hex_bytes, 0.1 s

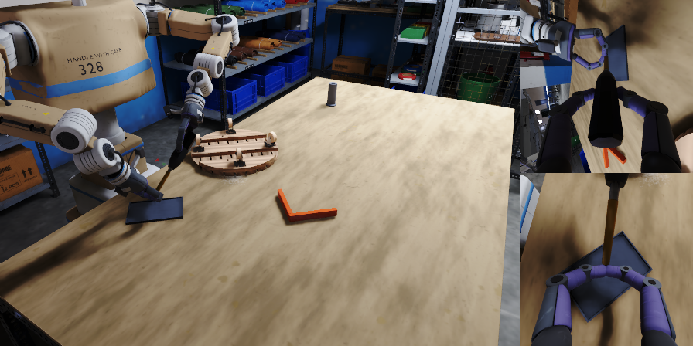R -289 569 819, 30 82 49, 89 -5 -46, 0, tips 0 -6 130, 0 4 131. L -228 481 931, -18 59 -79, -5 79 61, 26, tips 0 21 145, 0 -21 145. Base. Camera 606, 0 51 86, 100 0 0

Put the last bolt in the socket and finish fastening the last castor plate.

7FD7FA8038057FD858FFF8008008008008008008008018077EE7FC7B4E9D800800800800800800800800800
